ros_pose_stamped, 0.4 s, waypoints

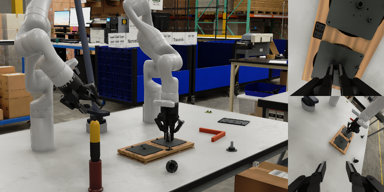R 379 -330 993, -1 69 -72, 77 46 43, 50. L 410 62 812, 0 0 -100, -95 -32 0, 11. Camera 1469 -1156 1275, -69 70 -18, 71 71 1
right_pose: {position: {x: 0.3795, y: -0.3295, z: 0.9925}, orientation: {x: -0.397, y: -0.840, z: -0.334, w: 0.161}}
right_gripper: {position: 0.0500}
left_pose: {position: {x: 0.4100, y: 0.0621, z: 0.8122}, orientation: {x: -0.811, y: 0.585, z: 0.003, w: 0.001}}
left_gripper: {position: 0.0110}

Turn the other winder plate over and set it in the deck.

right_pose: {position: {x: 0.3794, y: -0.3297, z: 0.9926}, orientation: {x: -0.397, y: -0.837, z: -0.340, w: 0.165}}
left_pose: {position: {x: 0.4101, y: 0.0620, z: 0.8126}, orientation: {x: -0.811, y: 0.585, z: 0.002, w: 0.001}}
left_gripper: {position: 0.0260}
